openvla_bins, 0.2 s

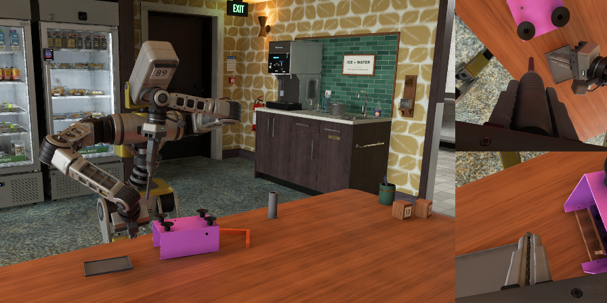R -319 279 1429, -9 67 74, 93 -21 30, 2. L -262 21 1471, -15 98 12, -20 9 -98, 32. Base. Camera 1411, 2 -98 -20

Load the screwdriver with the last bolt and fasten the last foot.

131 122 135 147 143 139 0 128 128 128 128 128 128 51 128 128 128
